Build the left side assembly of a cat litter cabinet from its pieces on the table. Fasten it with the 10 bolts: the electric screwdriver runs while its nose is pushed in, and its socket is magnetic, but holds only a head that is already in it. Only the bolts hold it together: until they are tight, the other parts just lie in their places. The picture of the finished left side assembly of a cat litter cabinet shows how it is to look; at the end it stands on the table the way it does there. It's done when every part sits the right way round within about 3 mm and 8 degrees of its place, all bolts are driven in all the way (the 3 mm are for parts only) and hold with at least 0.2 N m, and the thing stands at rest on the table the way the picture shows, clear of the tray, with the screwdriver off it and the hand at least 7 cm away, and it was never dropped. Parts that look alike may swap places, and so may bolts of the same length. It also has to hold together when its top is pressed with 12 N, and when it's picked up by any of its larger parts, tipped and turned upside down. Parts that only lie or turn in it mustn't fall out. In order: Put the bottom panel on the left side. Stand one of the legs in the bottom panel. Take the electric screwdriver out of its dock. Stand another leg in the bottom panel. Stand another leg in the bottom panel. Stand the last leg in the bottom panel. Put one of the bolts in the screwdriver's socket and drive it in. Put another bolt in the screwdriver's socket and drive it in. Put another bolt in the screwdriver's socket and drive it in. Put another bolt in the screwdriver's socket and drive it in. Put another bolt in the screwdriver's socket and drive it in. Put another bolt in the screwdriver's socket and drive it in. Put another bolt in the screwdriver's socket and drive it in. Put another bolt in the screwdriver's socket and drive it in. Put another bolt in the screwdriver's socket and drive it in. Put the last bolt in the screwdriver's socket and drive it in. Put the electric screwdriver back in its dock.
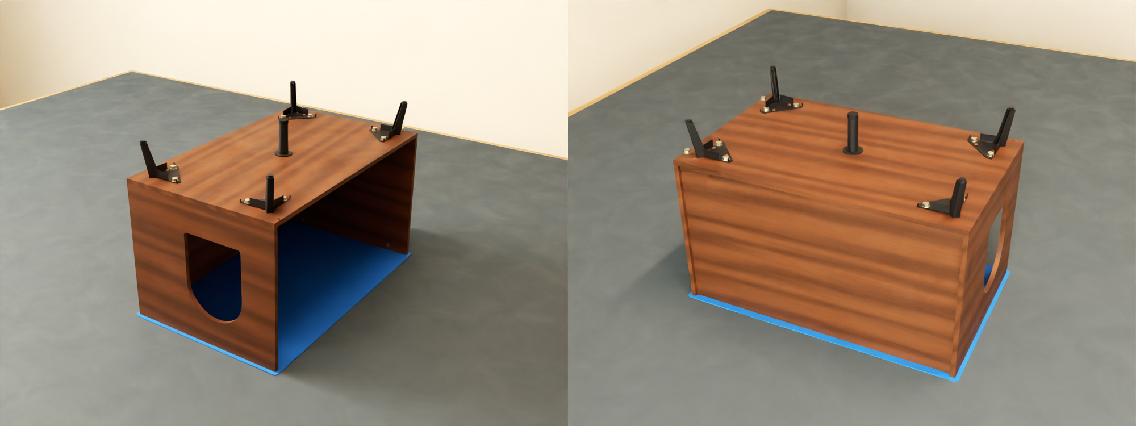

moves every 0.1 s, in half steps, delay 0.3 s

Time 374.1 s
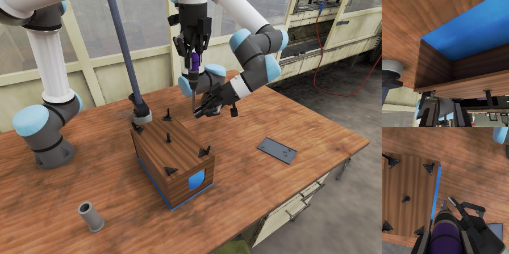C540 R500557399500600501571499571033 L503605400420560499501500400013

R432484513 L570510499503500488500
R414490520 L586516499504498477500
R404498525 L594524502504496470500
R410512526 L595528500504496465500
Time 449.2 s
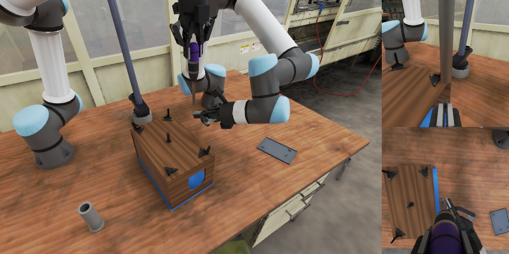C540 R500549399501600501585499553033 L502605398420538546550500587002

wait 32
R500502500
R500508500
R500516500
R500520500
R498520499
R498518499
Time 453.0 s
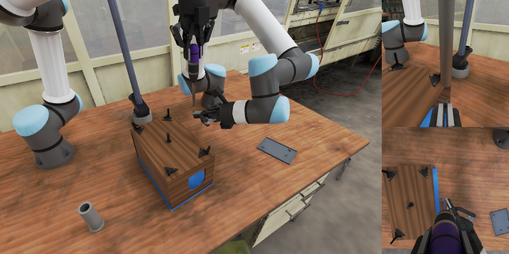C540 R500552399501600501585499553033 L502605398420538546550500587002

R500516500 L500498500
R500512500
R502506501498498499500
R502500501498492499500
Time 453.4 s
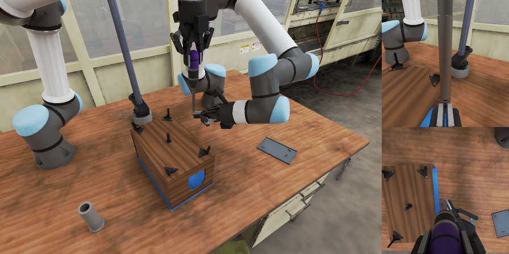C540 R500556399501600501585499553033 L502605398420538546550500587002

R500500500500492500500
R500500500500508500500
R500500500500520500500
R500500500500508500500
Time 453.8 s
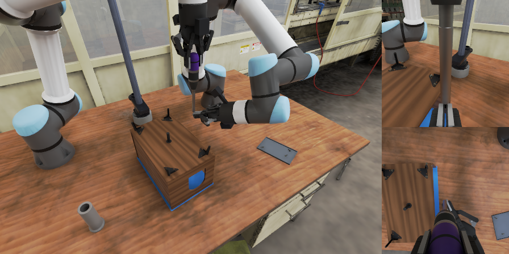C540 R500557399500600501583499556033 L503605398420538546550500587002

R500500500500494500500
R500500500500492500500
hold
hold
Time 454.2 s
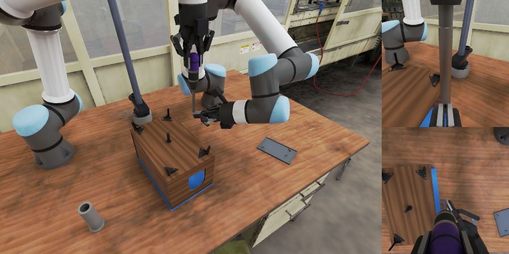C540 R500557400500600500586499552033 L502605398420538546550500587002

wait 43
L500500500500500500514
L500500500500500500506
hold
hold
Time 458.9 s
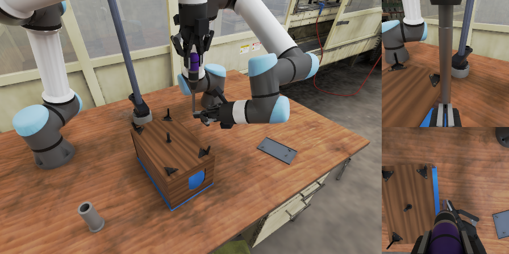C540 R500557399500600501585499553033 L502605398420538546550500587003

R497496501 L504500498
R489488503 L516500493
R485480498 L531502486501498498497
R494476471 L552506482501494491506
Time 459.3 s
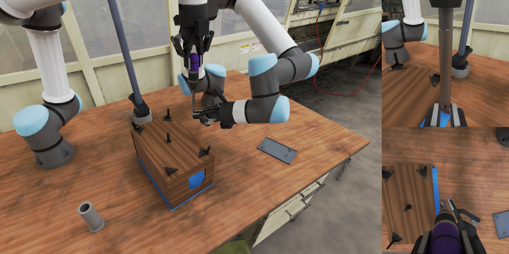C540 R500557400500600501585499553033 L503605398420538546550500587012

R508480440 L570512479500490484500
R520488419 L579516484501486478500
R527492407 L581520487501482470500
R529502406 L578522493500480468500
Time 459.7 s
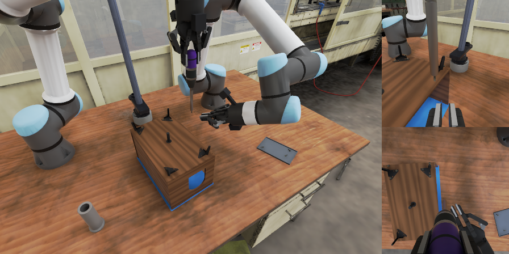C540 R498553393501600501585499553033 L513606394420543543546497589008

R527510409 L575524495500480468500
R521524420 L574524497501480466500
R513534438 L573524498501482466500
R506544469 L569524501500482468500
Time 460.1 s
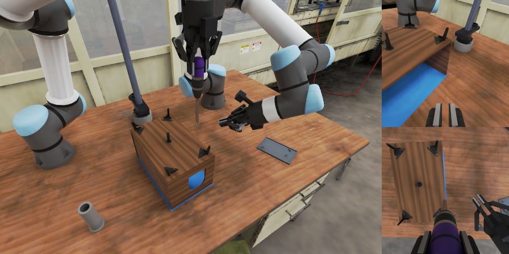C540 R504553373500600501585499553033 L531611392426559532531487594008

R503548490 L567524500501480466500
R502542501 L564524501501480466500
R499530502 L567524500501480466500
R499514502 L566524502501480466500
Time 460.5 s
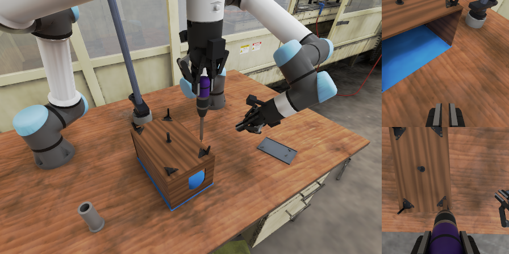C540 R506563364500600501585499553033 L546617391438575523513481597008

L563524502501480466500
L563526502500480465500
L565528503500480465500
L562528504501482466500
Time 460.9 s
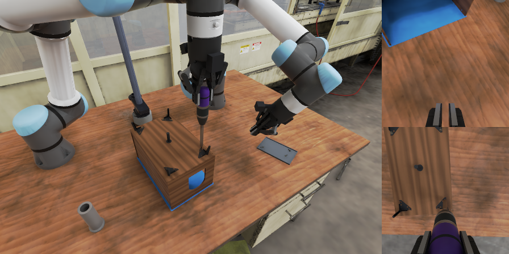C540 R506567365500600501585499553033 L560622392454587516493479597008

L562528504501482466500
L563532502501480466500
L562534504500480468500
L562536504501480466500
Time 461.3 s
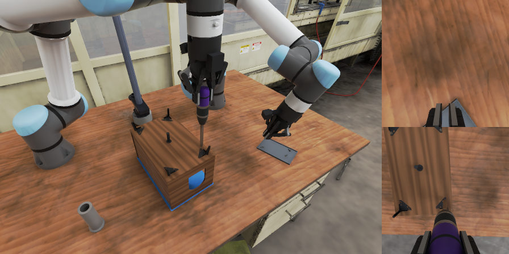C540 R506567365500600501585499553033 L575628392475596512474482595008

L562536504501480466500
L560542505501480466500
L557548505500482468500
L551552504501484470500
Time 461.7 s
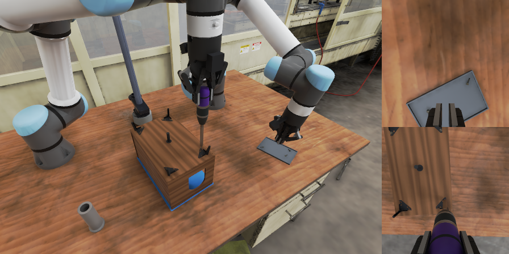C540 R506567365500600501585499553033 L589635393496599511457489589008

L539552504501488475500
L522544501500494484500
L507532500500498493500
L501518498
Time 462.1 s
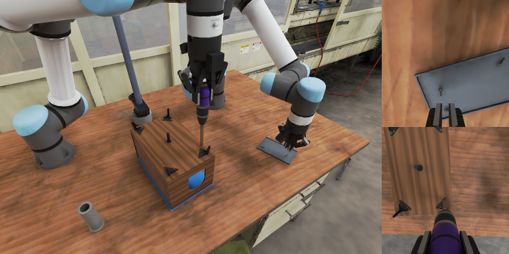C540 R506567365500600501585499553033 L600646394514598512445498583008

hold
hold
hold
hold
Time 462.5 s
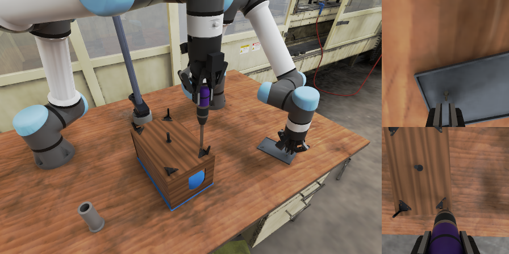C540 R506567365500600501585499553033 L601651394517598512444500583008

hold
hold
hold
hold
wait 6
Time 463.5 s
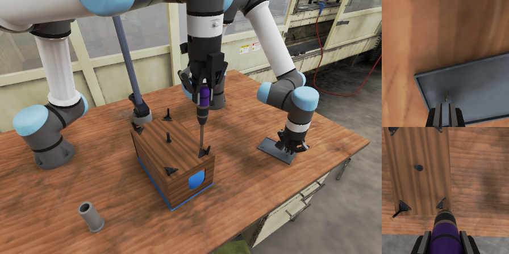C540 R506567365500600501585499553033 L601651394517598512444500583008

hold
hold
hold
hold
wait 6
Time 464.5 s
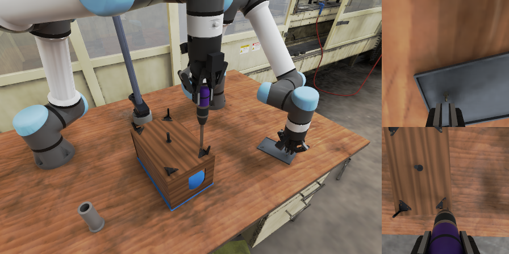C540 R506567365500600501585499553033 L601651394517598512444500583008

hold
hold
hold
hold
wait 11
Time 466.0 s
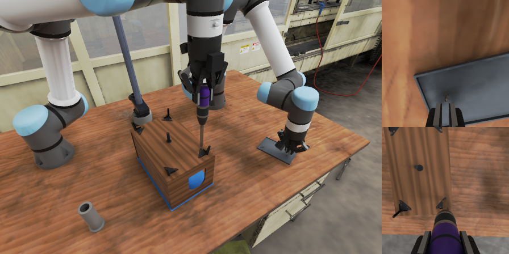C540 R506567365500600501585499553033 L601651394517598512444500583008

hold
hold
hold
hold
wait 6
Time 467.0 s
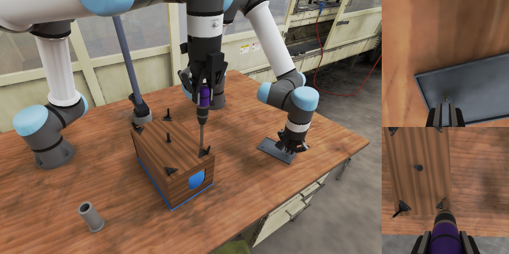C540 R506567365500600501585499553033 L601651394517598512444500583008

R500500500 L499502502
R502506501 L499506502
R502508501 L500508500
R502506501 L500508500
R500504500 L500508500
L502510501
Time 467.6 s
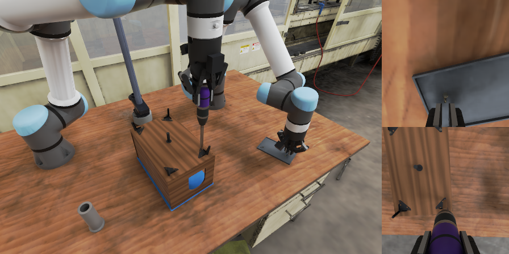C540 R506569365500600501585499553033 L601652394517598512444500583008

R500502500 L502508501
R500504500
R500504500
R500504500
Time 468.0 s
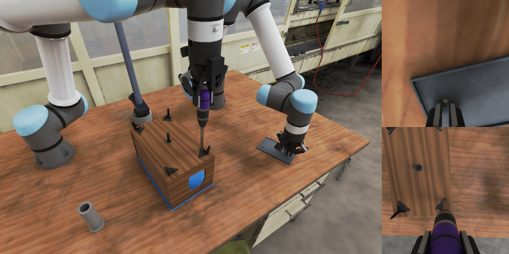C540 R506569365500600501585499553033 L601653394517598512444500583008

hold
hold
hold
hold
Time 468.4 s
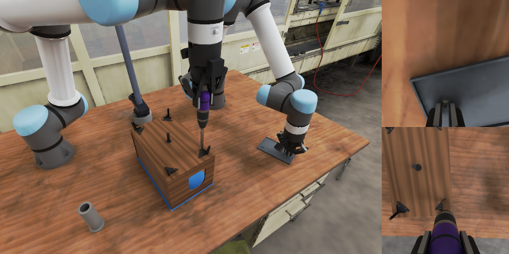C540 R506570365500600501585499553033 L601653394517598512444500583008

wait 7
L500502500500500500495
R500502500
R500506500 L498504499
R500508500
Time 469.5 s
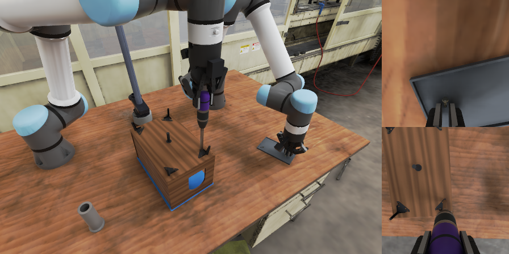C540 R506571365500600501585500553033 L601653394517598512444500583007

R501510498 L500502500
L499502502
hold
L500492500
